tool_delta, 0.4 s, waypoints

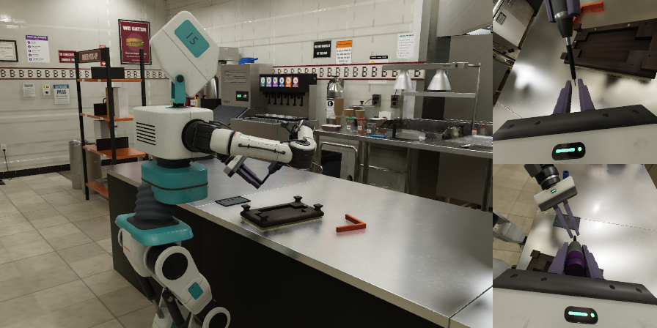R 124 380 1774, -41 71 57, 79 -3 61, 33. L 56 477 1858, 76 65 -7, -42 40 -81, 16. Base. Camera 588, 0 20 98, 100 0 0

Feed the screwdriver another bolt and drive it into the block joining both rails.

R501500495500500500467 L496500494501499499500 B500500500
